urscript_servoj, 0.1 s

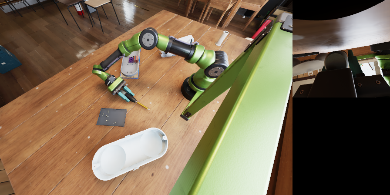R joints -24 72 24 58 -39 133 -14, 268 306 28, -88 -9 -47, 11 -99 0, 34. Camera 21 451 527, 30 -36 -88, -77 -64 0
servoj([-0.4149, 1.2558, 0.4255, 1.0119, -0.6883, 2.3238, -0.2418])
rq_move(162)

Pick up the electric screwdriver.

servoj([-0.4008, 1.1964, 0.4351, 1.0444, -0.7074, 2.3501, -0.2680])
rq_move(254)
